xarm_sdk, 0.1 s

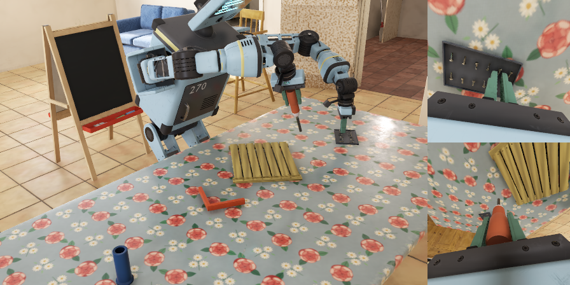R 583 -19 290, -4 43 -90, -87 -46 -18, 34. L 556 420 23, 1 1 -100, -61 80 0, 8. Base. Camera 1414 -1212 810, -66 62 -43, 70 71 -4
right.set_servo_cartesian([583.4, -18.7, 289.7, -168.7, 22.9, -57.6])
right.set_gripper_position(264)
left.set_servo_cartesian([555.9, 420.3, 22.9, 180.0, 0.9, -142.7])
left.set_gripper_position(62)
base.move(0.0, 0.0, 0.0)

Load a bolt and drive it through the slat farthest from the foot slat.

right.set_servo_cartesian([583.4, -19.0, 290.6, -168.7, 23.0, -57.6])
right.set_gripper_position(0)
left.set_servo_cartesian([555.9, 420.3, 20.9, 180.0, 0.9, -142.9])
left.set_gripper_position(70)
